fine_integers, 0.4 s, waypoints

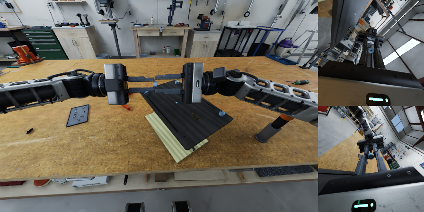R 400 -12 276, 2 100 -1, 50 0 87, 27. L 399 12 276, 0 -100 0, 50 0 87, 16. Base. Head -2 42. Camera 124 -3 439, 74 -3 -67, -3 -100 0
39974,-1232,27580,-5423,-19394,-19299,2740,39938,1245,27615,15313,4080,-4114,1632,0,0,0,-341,7340

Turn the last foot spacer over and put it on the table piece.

39974,-1232,27617,-5420,-19397,-19302,40,39940,1249,27616,15312,4079,-4114,3032,0,0,0,-354,7340
